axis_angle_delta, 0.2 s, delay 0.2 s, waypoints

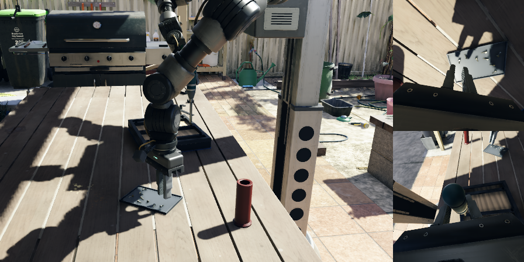R 324 -1 221, -25 73 -64, 95 32 0, 36. L 441 542 45, 0 0 -100, 54 -84 0, 17. Base. Camera 453 1438 543, -10 -93 -34, -99 10 2

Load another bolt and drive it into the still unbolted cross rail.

right position: -0.1 0.0 -0.2; gripper: 0.0
left position: 0.1 -0.1 0.0; rotation: 0.35 -0.58 -0.74 0.2; gripper: 1.4
base: 0.0 0.0 -0.1
